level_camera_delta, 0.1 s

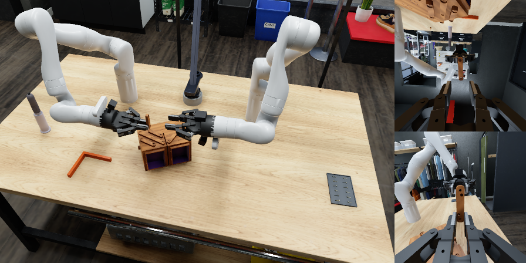R -191 785 823, 98 2 -22, -22 10 -97, 13. L -75 747 795, -97 8 21, -21 5 -98, 35. Camera 1046, 1 70 71, 100 -1 0

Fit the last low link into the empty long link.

R530496495493501491487 L500500500
